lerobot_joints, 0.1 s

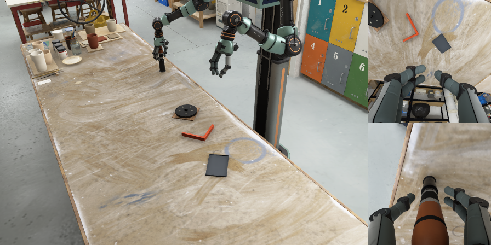R joints 9 39 52 41 -69 -49, 395 -575 111, 0 0 -100, 91 42 0, 58, tips 0 -38 146, 12 37 147, -12 36 147. L joints 11 31 120 26 -107 -67, 500 359 406, 36 10 -93, -18 98 4, 17, tips 0 18 146, 12 -16 146, -12 -16 146. Torso joints 932. Base. Camera 1231 1549 1108, -34 -75 -57, -89 45 -6
{"right_j1.pos": 9.1, "right_j2.pos": 38.7, "right_j3.pos": 51.9, "right_j4.pos": 41.2, "right_j5.pos": -69.3, "right_j6.pos": -48.9, "right_grip.pos": 46, "right_thumb_x.pos": 0.0, "right_thumb_y.pos": -38.2, "right_thumb_z.pos": 145.8, "right_index_x.pos": 11.5, "right_index_y.pos": 36.8, "right_index_z.pos": 146.5, "right_middle_x.pos": -11.5, "right_middle_y.pos": 36.5, "right_middle_z.pos": 146.8, "left_j1.pos": 11.4, "left_j2.pos": 30.9, "left_j3.pos": 119.7, "left_j4.pos": 25.9, "left_j5.pos": -107.3, "left_j6.pos": -67.4, "left_grip.pos": 13, "left_thumb_x.pos": 0.0, "left_thumb_y.pos": 18.1, "left_thumb_z.pos": 145.9, "left_index_x.pos": 11.5, "left_index_y.pos": -16.0, "left_index_z.pos": 146.2, "left_middle_x.pos": -11.5, "left_middle_y.pos": -16.1, "left_middle_z.pos": 146.4, "t1.pos": 931.8, "forward.pos": 0.0, "left.pos": 0.0, "turn_left.pos": 0.0}

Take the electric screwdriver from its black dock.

{"right_j1.pos": 9.1, "right_j2.pos": 38.7, "right_j3.pos": 51.8, "right_j4.pos": 41.1, "right_j5.pos": -69.2, "right_j6.pos": -48.8, "right_grip.pos": 45, "right_thumb_x.pos": 0.0, "right_thumb_y.pos": -37.9, "right_thumb_z.pos": 145.9, "right_index_x.pos": 11.5, "right_index_y.pos": 35.8, "right_index_z.pos": 146.5, "right_middle_x.pos": -11.5, "right_middle_y.pos": 35.7, "right_middle_z.pos": 146.8, "left_j1.pos": 11.5, "left_j2.pos": 30.9, "left_j3.pos": 119.7, "left_j4.pos": 25.9, "left_j5.pos": -107.3, "left_j6.pos": -67.4, "left_grip.pos": 14, "left_thumb_x.pos": 0.0, "left_thumb_y.pos": 17.8, "left_thumb_z.pos": 145.8, "left_index_x.pos": 11.5, "left_index_y.pos": -15.2, "left_index_z.pos": 146.1, "left_middle_x.pos": -11.5, "left_middle_y.pos": -16.2, "left_middle_z.pos": 146.3, "t1.pos": 931.8, "forward.pos": 0.0, "left.pos": 0.0, "turn_left.pos": 0.0}
